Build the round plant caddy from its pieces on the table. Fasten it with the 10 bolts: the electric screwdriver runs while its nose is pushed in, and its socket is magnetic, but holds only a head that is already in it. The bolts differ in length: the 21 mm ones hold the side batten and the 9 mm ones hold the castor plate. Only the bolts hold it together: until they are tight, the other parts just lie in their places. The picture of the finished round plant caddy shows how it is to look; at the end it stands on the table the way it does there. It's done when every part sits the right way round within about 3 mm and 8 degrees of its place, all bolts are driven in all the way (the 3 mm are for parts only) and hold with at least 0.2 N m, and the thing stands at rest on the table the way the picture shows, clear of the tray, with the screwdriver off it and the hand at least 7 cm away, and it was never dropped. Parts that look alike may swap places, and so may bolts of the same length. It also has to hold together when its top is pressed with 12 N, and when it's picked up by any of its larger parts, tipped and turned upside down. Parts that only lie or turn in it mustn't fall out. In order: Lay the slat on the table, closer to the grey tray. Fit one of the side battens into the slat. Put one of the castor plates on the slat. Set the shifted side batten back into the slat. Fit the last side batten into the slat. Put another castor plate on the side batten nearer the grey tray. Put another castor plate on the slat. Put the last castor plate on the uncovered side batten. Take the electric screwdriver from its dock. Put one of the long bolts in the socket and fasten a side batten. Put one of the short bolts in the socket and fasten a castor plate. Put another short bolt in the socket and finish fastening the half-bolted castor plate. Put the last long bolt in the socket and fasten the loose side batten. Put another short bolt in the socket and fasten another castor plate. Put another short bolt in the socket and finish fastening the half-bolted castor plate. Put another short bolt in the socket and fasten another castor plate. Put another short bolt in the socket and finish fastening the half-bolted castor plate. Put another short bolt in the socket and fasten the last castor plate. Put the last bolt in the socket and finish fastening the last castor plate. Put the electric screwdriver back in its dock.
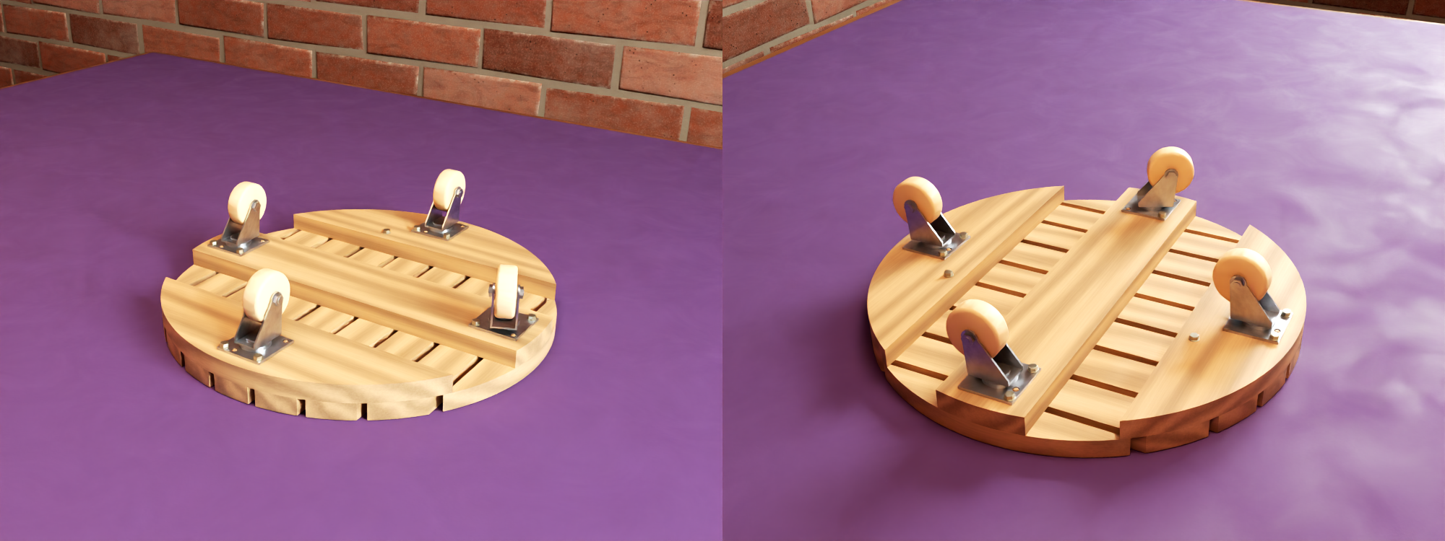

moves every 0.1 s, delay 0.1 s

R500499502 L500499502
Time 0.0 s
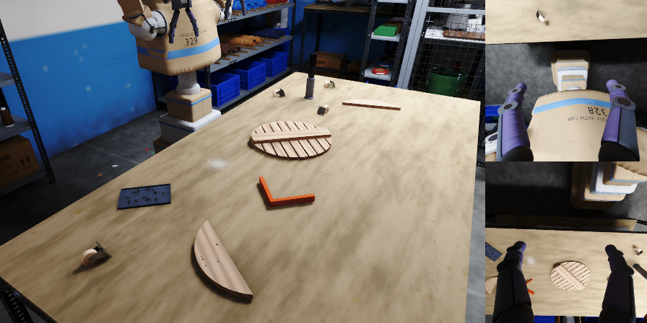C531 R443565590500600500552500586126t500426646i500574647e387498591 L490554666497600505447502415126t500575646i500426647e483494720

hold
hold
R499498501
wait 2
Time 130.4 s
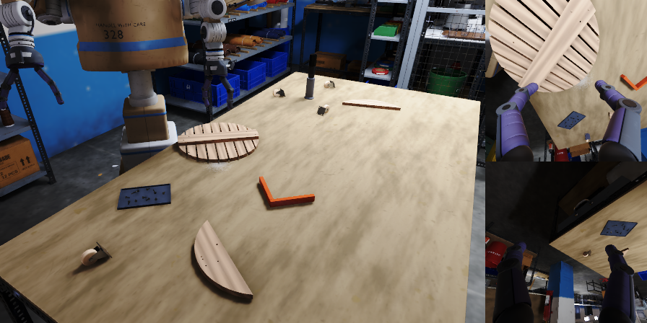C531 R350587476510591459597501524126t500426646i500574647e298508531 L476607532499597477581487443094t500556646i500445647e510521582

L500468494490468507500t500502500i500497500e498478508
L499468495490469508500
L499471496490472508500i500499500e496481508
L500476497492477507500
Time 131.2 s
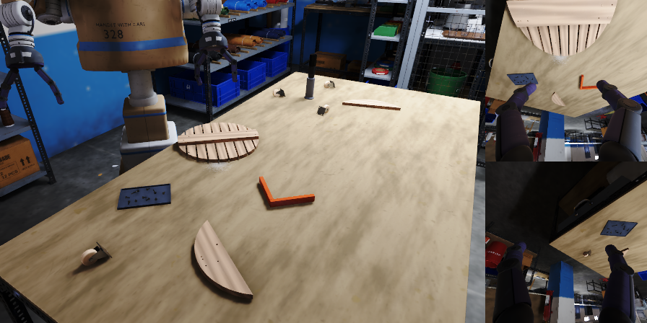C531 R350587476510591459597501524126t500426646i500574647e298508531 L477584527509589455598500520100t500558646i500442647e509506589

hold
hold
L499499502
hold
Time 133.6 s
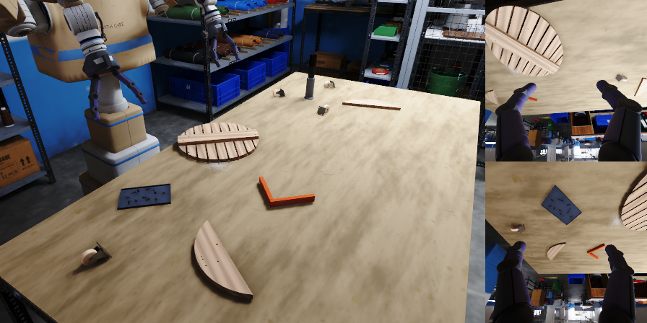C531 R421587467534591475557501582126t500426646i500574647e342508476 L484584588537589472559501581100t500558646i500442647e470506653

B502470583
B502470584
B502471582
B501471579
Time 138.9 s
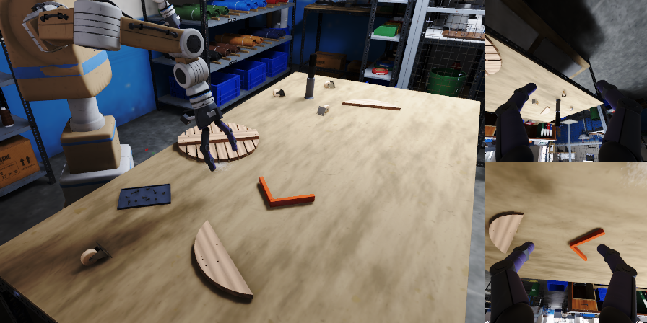C531 R486618450532592479547503588103t500440646i500560647e423530437 L436584645545589510477501597100t500558646i500442647e373506676

R491516451498516498500t500505501i500493501e490517489
R493517451498516497500t500513501i500482501
R495517451497516497500t500520500i500471499
R496516453497515497500t500497499i500504499
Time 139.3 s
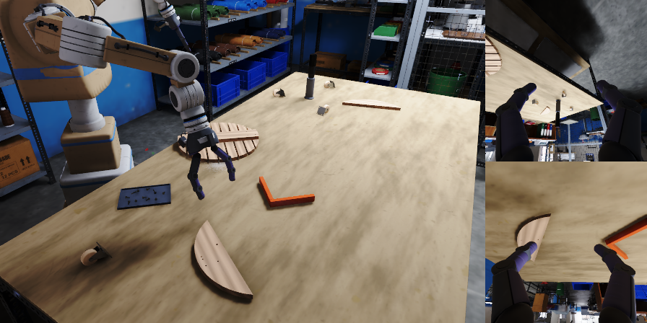C531 R482626427528591470567504574088t500446647i500551648e418536431 L436584645545589510477501597100t500558646i500442647e373507676

R495516455497515496500i500514499
R494514457497515496500
R495512463498512496500
R497510469498510497500
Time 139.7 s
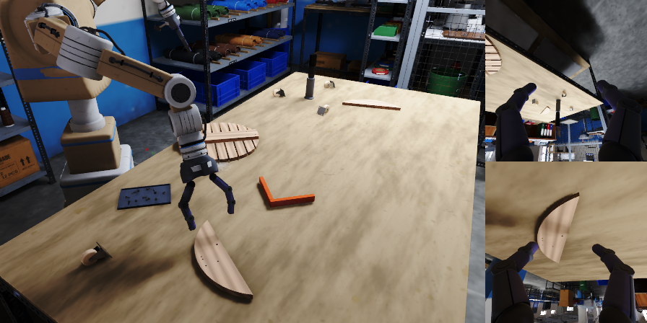C531 R480634406524588460583503556092t500444646i500553647e417541430 L436584645545589510477501597100t500558646i500442647e373507676

R498506477498507497500
R498502486499505498500
R498500494
hold
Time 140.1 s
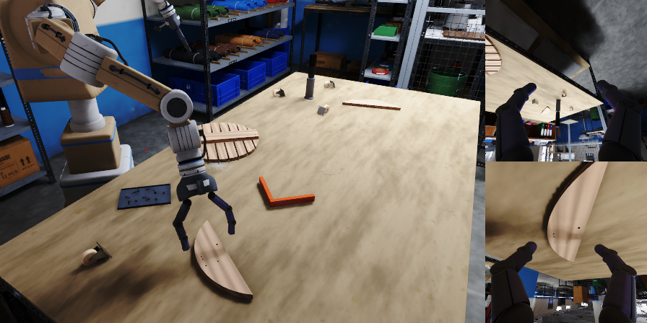C531 R480638395522587456589501546095t500444646i500555647e418544431 L436584645545589510477501597100t500558646i500442647e373507676

R499498501
hold
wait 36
R499501499
R500504498
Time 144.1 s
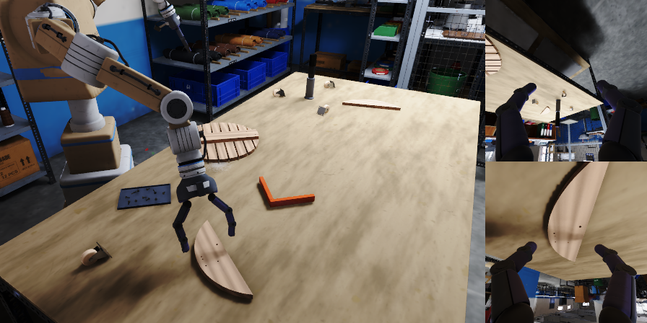C531 R480638394522587456589501545095t500444646i500555647e418545432 L436584645545589510477501597100t500558646i500442647e373507676

R502506497499500500500
R502508496
R502511495
R502511494
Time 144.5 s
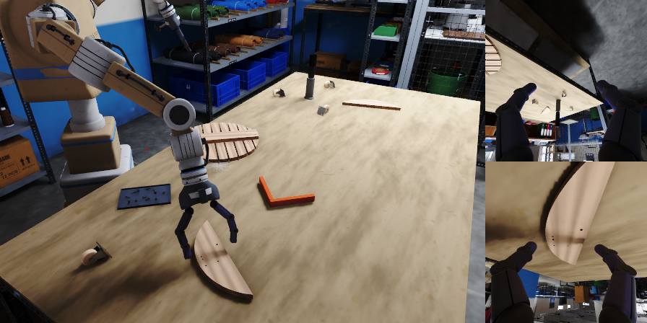C531 R481642392522587455589501545095t500444646i500555647e421547434 L436584645545589510477501597100t500558646i500442647e373507676

R501509495
R501507496
R500504498500501499500
R499501499
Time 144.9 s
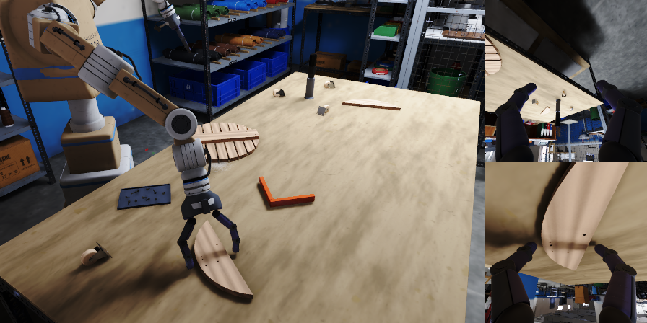C531 R482647390522587455589501545095t500444646i500555647e423552438 L436584645545589510477501597100t500558646i500442647e373507676

R499499500
hold
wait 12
Rt500512500i500493500
Rt500517500i500488500
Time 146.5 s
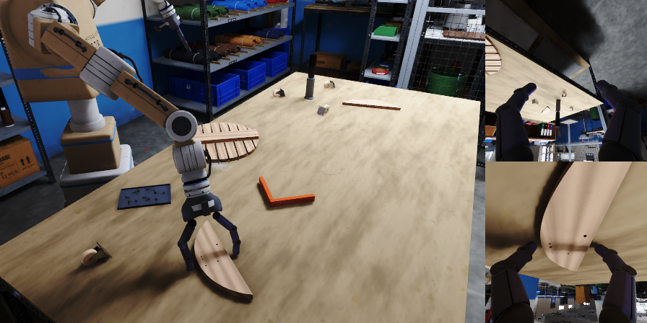C531 R482648390522586455590501544095t500444646i500555647e424554438 L436584645545589510477501597100t500558646i500442647e373507676

Rt500513500i500488500
Rt500505500i500488500
Rt500497501i500490500
Rt500512499i500471495
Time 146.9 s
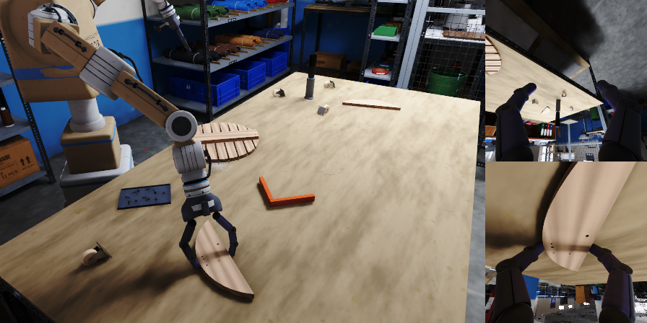C531 R482648389522586455590501544069t500458646i500544647e424554438 L436584645545589510477501597100t500558646i500442647e373507676

Rt500528494i500455485
Rt500534491i500454483
Rt500539488i500449478
Rt500540487
hold
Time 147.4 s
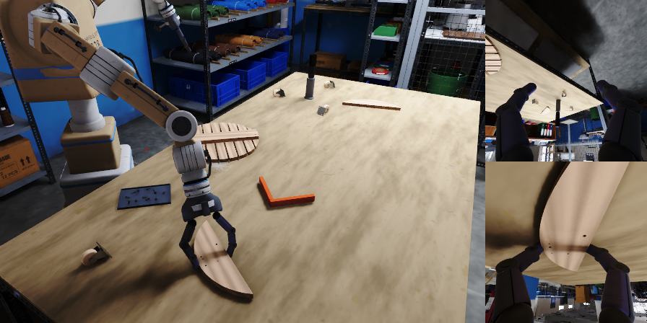C531 R482648389522586455590501544064t500458646i500539646e424554438 L436584645545589510477501597100t500558646i500442647e373507676

Rt500538489
Rt500537490i500449479
Rt500536490
hold
Ri500450480
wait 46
R499495501
R499491501
R499485502500499501500
R498480505
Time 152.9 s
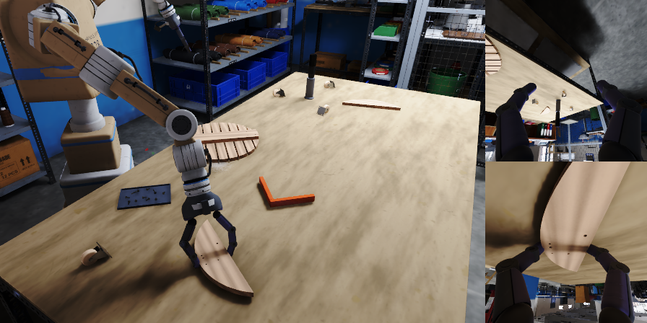C531 R482646389522586455590501545064t500458646i500539646e423553438 L436584645545589510477501597100t500558646i500442647e373507676

R498478512500497500500
R499478520501494501500
R499480529501491502500
R500483538502489502500
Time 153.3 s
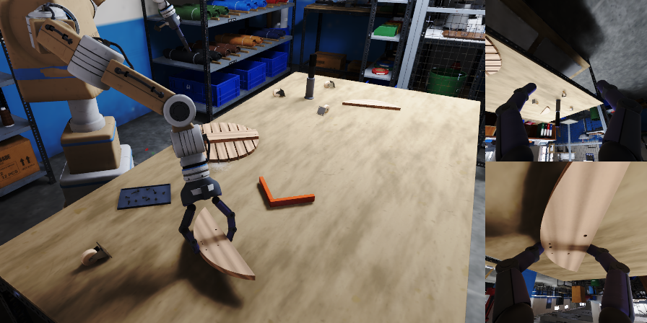C531 R482638394523587457587501549064t500458646i500539646e420546433 L436584645545589510477501597100t500558646i500442647e373507676

R500486545502486502500
R499489552502484502500
R498493553503484502500
R498495554503483502500
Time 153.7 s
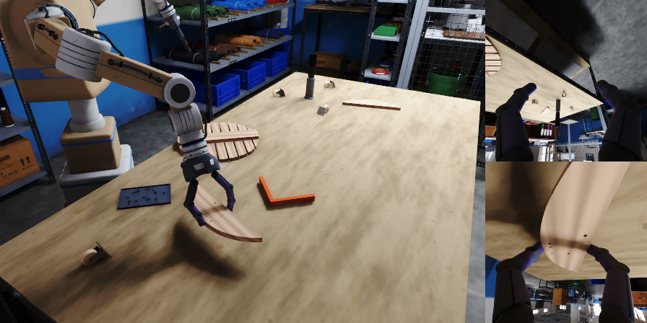C531 R483633414529589464575502566064t500458646i500539646e416541430 L436584645545589510477501597100t500558646i500442647e373507676

R498496554502483502500
R500496556502483501500
R501498554501484501500
R502500554501484501500e517498515
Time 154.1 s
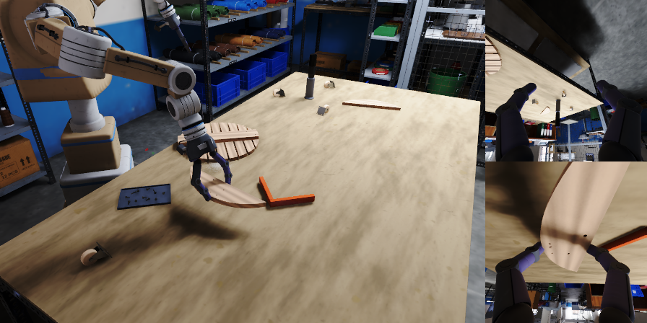C531 R483631438535590474556502583064t500458646i500539646e418540431 L436584645545589510477501597100t500558646i500442647e373507676

R502501553501483500500 Le501501499
R501501552502483499500e516499516
R501501550501483499500 Le500503499
R504499553501483498500e519499522
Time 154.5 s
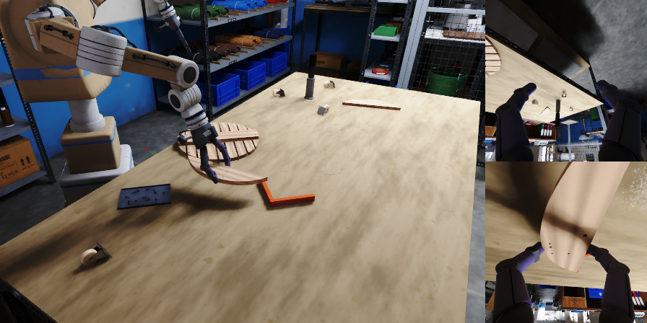C531 R485633461540590485533501594064t500458646i500539646e424541437 L436584645545589510477501597100t500558646i500442647e373507676

R502502553501484498500t500535490 Le503499500
R499503552500484498500e517507523
R497501553500484497500 Le503498500
R492503549499485498500e513508523
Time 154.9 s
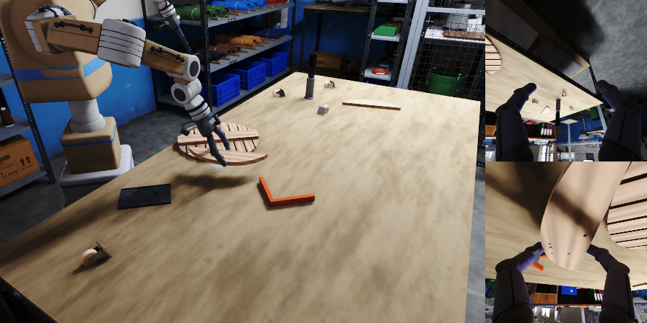C531 R487633485545589496509500600064t500458646i500539646e432540447 L436583645546588510477501597100t500558646i500442647e373507676

R491500545500487497500 Le503498500
R489505537500488497500e509508518
R491507527500491498500
R494508520501494499500
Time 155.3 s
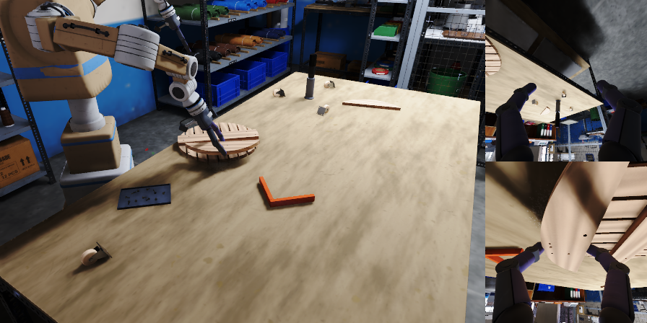C531 R483636505549587505488501599064t500458646i500539646e437544456 L436584646545589510477501597100t500558646i500442647e373507676

R496511511501496499500
R498509504
R498507501
R499504500
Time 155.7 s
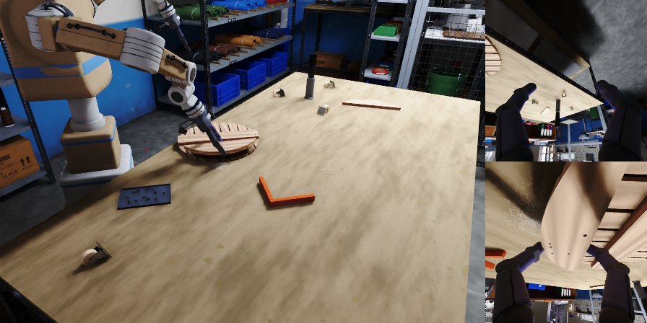C531 R482640511549587508482501598064t500458646i500539646e438547460 L436584646545589510477501597100t500558646i500442647e373506676

hold
hold
hold
hold
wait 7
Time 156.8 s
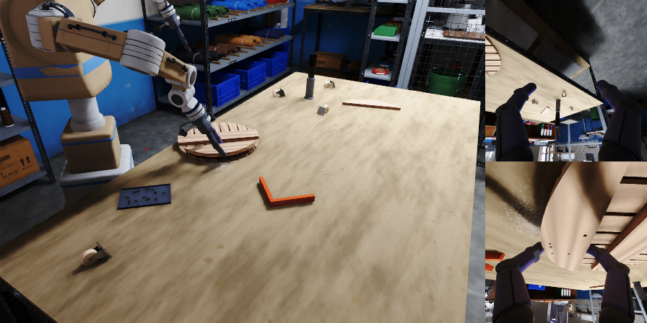C531 R482642511549587509482501598064t500458646i500539646e438548460 L436584646545589510477501597100t500558646i500442647e373506676

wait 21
R499499500
R499500500500500501500
R499502500
R499503501500500501500
R499503501
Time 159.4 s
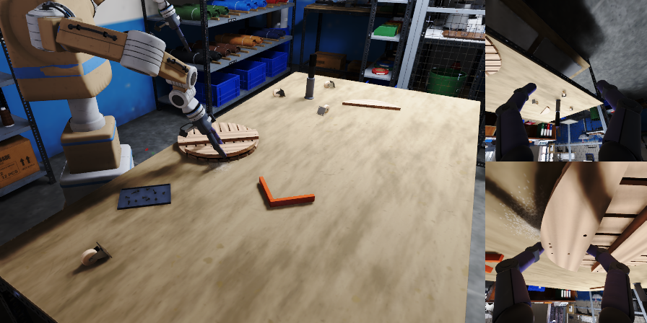C531 R482643511548587509482500598064t500458646i500539646e438548460 L436584646545589510477501597100t500558646i500442647e373506676

R499502500
R499501499
R499500499
R499500499
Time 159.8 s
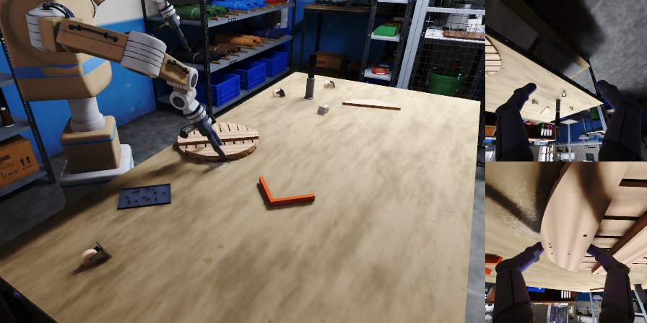C531 R482644511548587509482500598064t500458646i500539646e438549460 L436584646545589510477501597100t500558646i500442647e373506676

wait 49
Rt500534491i500452482
Rt500517498i500475495
Rt500499500i500500501
Rt500498500i500502500
R499500500t500496500i500504500
Rt500491500i500511500
Rt500490500i500513500
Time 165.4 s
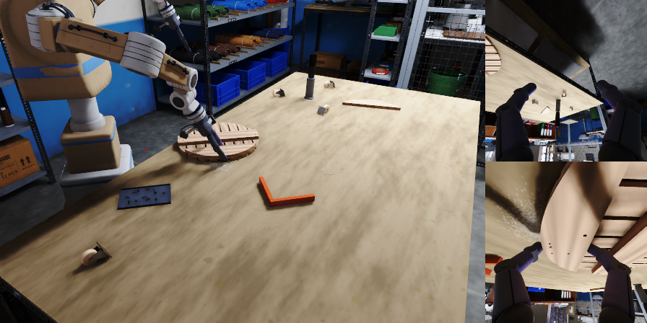C531 R482644511548587509482500598070t500455646i500541646e438549460 L436584646545589510477501597100t500558646i500442647e373506676

Rt500496500i500513500
Ri500511499
Rt500502500
hold
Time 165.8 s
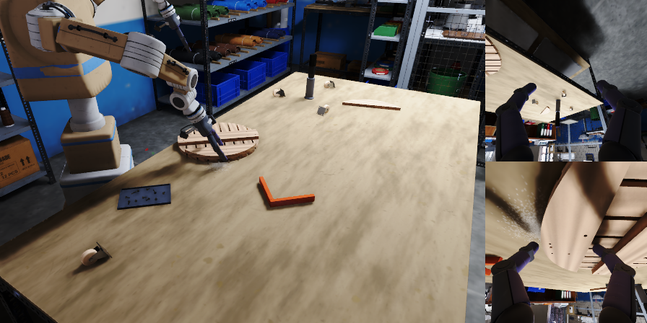C531 R482644511548587509482500598089t500447646i500553646e438549460 L436584646545589510477501597100t500558646i500442647e374506676

Ri500502500
Ri500500501
Ri500498501
Ri500497501
Ri500497500
Ri500496500
Ri500495500
hold
Ri500495501
hold
Ri500495501
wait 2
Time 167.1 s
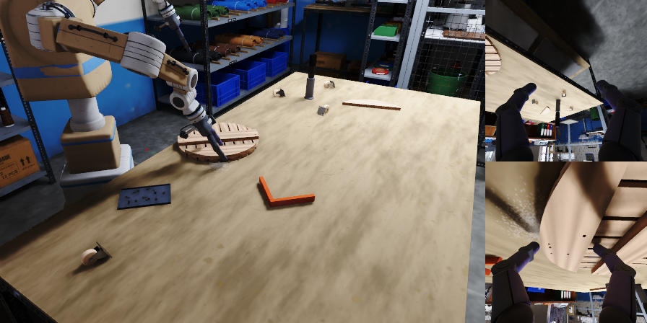C531 R482644512548587509482500598086t500448646i500551647e438549460 L436584646545589510477501597100t500558646i500442647e373506676

Ri500495500
hold
hold
hold
hold
hold
Ri500497501
hold
hold
hold
hold
hold
hold
Ri500498500
hold
hold
hold
hold
Ri500498500
hold
Ri500499500
hold
Ri500499501
hold
hold
hold
Ri500499500
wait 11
Ri500499500
Ri500499500
Ri500499500
Ri500500501
Ri500500501
Ri500500501
Ri500500499
hold
hold
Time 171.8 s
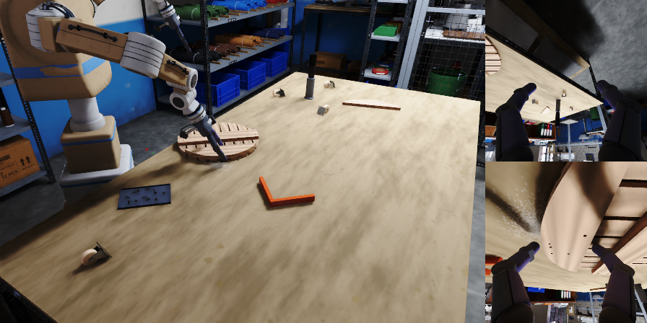C531 R482644511548587509482500598086t500448646i500551647e438549460 L436584646545589510477501597100t500558646i500442647e373506676

hold
Ri500500501
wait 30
Ri500501500
hold
hold
hold
hold
hold
Ri500501501
hold
hold
hold
Ri500501500
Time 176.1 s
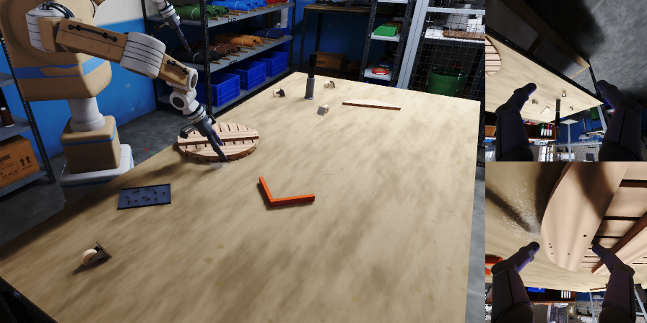C531 R482644511548587509482500598086t500448646i500551646e438549460 L436584646545589510477501597100t500558646i500442647e373506676

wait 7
Ri500501499
hold
hold
Ri500501500
hold
hold
hold
hold
Ri500500501
hold
hold
hold
hold
hold
hold
Ri500501500
hold
Ri500502500
R498498500
R497496500t500499500i500503500
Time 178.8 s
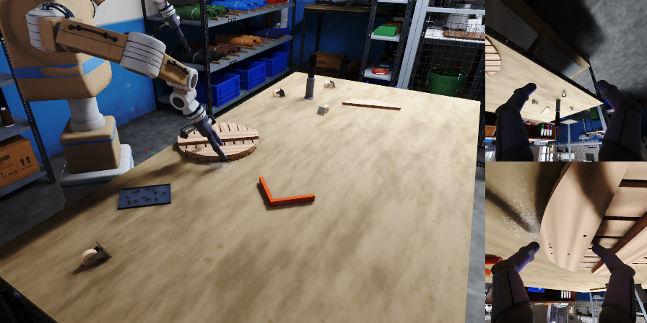C531 R482644511548587509482500598086t500448646i500551647e438549460 L436584646545589510477501597100t500558646i500442647e373506676

R496492500
R494487499t500497500i500502500
R493482498
R494478496500499500500t500499500i500499500e500485495
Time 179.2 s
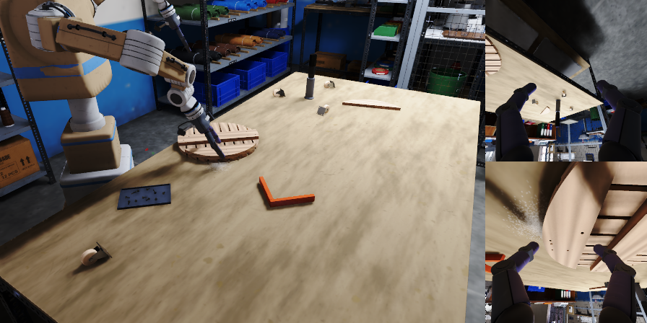C531 R480641511548587509482500598090t500446646i500554647e438548459 L436584646545589510477501597100t500558646i500442647e373506676

R497479492500496501500i500499500
R501481487500491501500t500504500i500498500
R505485479501486501500t500506500i500492500
R507492472502481500500t500518500i500474499
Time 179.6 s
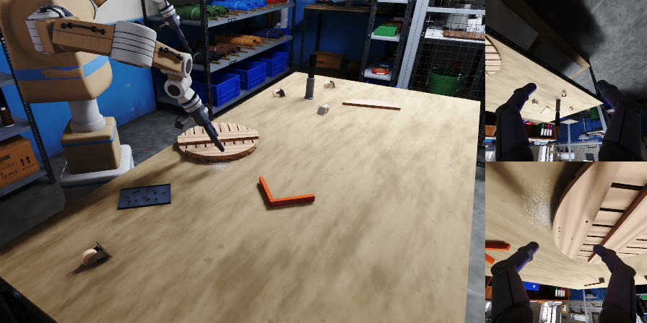C531 R480632507546588514472500596088t500448646i500552647e436542453 L436584646545589510477501597100t500558646i500442647e373507676

R510495466503476499500t500527497i500461494
R511497460504472498500t500536491i500452484
R508497456505470497500t500500501i500505501e472500472
R505495453506468495500t500493503i500515505
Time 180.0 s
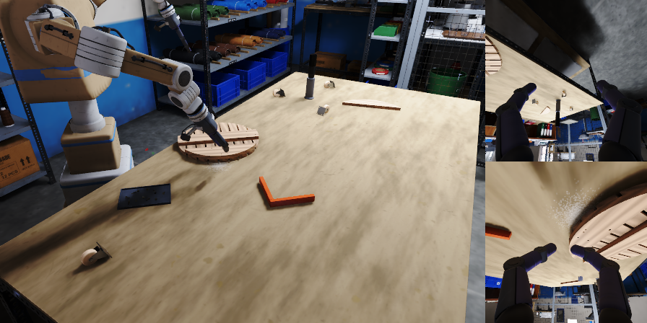C531 R484631493538586534439496579011t500481641i500509638e423542436 L436584645545589510477501597100t500558646i500442647e373507676

R504493455506469493500t500487504i500522507
R503493456506471493500t500498501i500507502
R504492463506476494500
R504493470505480494500
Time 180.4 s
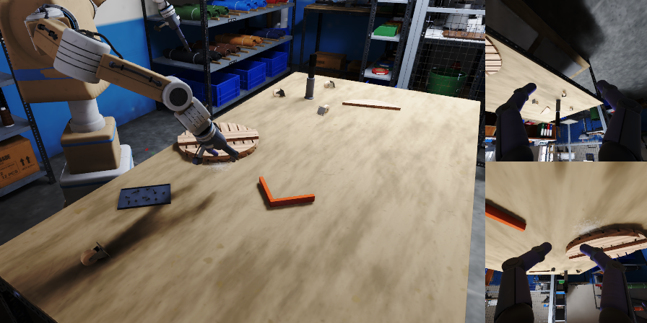C531 R486628474526579556411498545045t500468646i500530646e416542429 L436584645545589510477501597100t500558646i500442647e373507676

R503494480504486495500
R501495488503491497500
R500496494
R499497498500499499500
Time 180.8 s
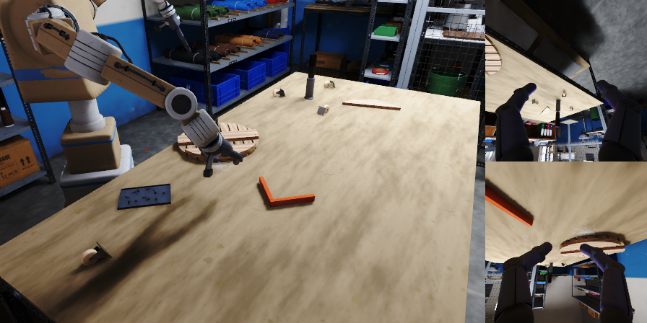C531 R487626466519574565404501527045t500469646i500530647e420544433 L436584645545589510477501597100t500558646i500442647e373507676

hold
R499498501500500500500
hold
hold
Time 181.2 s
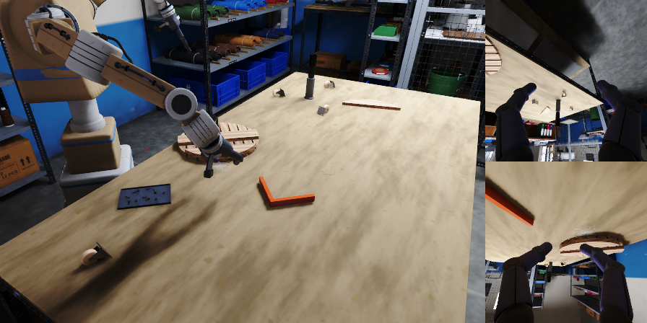C531 R488626466519574565404502526045t500469646i500530647e420544433 L436584645545589510477501597100t500558646i500442647e373507676

hold
B499499495
B497496484
B495492470
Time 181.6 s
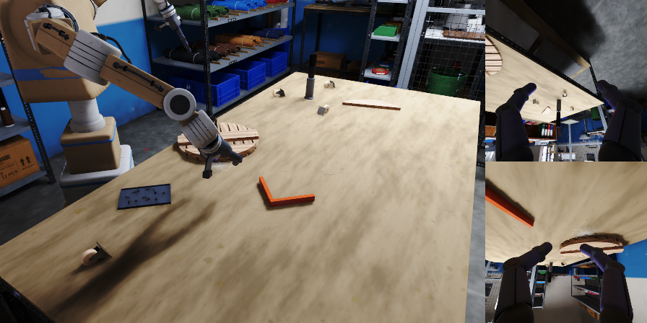C531 R486626464520574565404501527045t500469646i500530647e419544433 L437584644545589509478501598100t500558646i500442647e374507676

B492488457
B489485446
B488483437
B487481431
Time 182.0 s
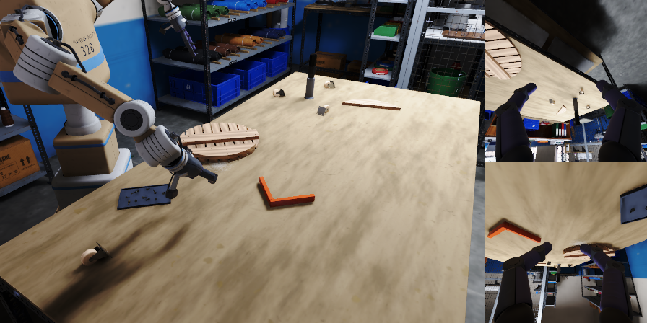C531 R469626438529574561409501541045t500469646i500530647e401544419 L447584624546589503492501600100t500558646i500442647e386507666

B486480429
B485480427
B486482432
B488484438
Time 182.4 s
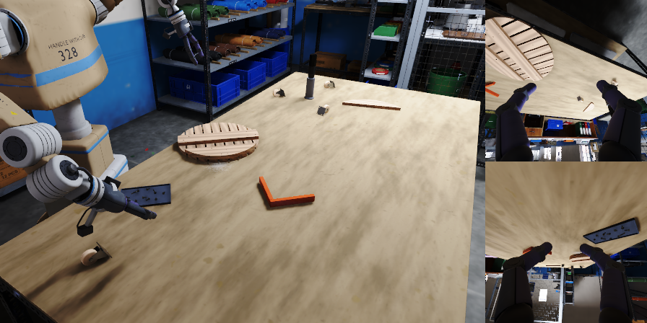C531 R437626405541574554420501560045t500469646i500530647e367544401 L455584591546589493514501599100t500558646i500442647e406507646

B490486448
B492488459
B495492472
B497496486
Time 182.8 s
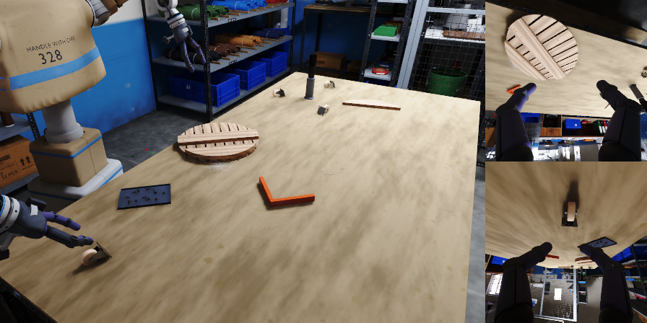C531 R412626387549574547430502571045t500469646i500530647e339544393 L457584568544589486528501596100t500558646i500442647e417507628

hold
hold
hold
hold
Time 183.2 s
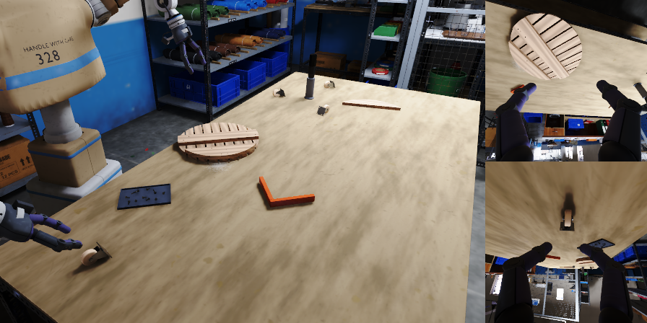C531 R409626386549574546431502572045t500469646i500530647e335544392 L457584566544589485530501596100t500558646i500442647e418507625

hold
hold
hold
hold
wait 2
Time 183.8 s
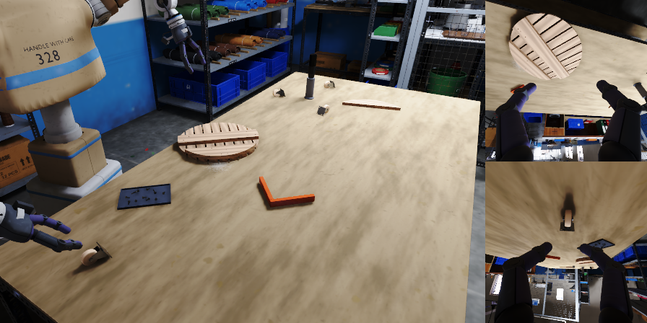C531 R409626386549574546430501572045t500469646i500530647e335544392 L457584566544589485529501596100t500558646i500442647e418507625

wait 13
R499499502
R500501502
R501504503
R502508505
R502513506
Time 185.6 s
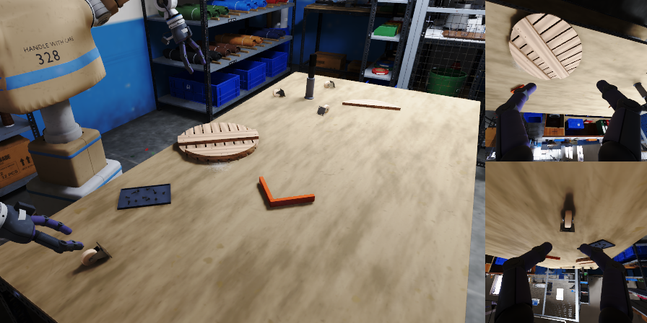C531 R410628386549574546430501572045t500469646i500530647e335545392 L457584566544589485529501596100t500558646i500442647e418507625

R502517506
R503520506500501500500
R505520507
R506518508499501500500
